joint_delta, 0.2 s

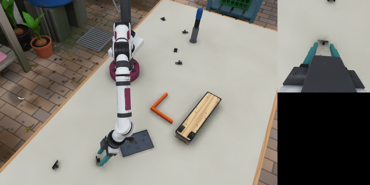R joints 57 62 69 -53 60 90, 189 -503 786, -36 -30 -88, -65 76 0, 44. Camera 539 -804 1764, -31 55 -78, 87 49 1

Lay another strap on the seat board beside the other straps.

R503510495499492504495
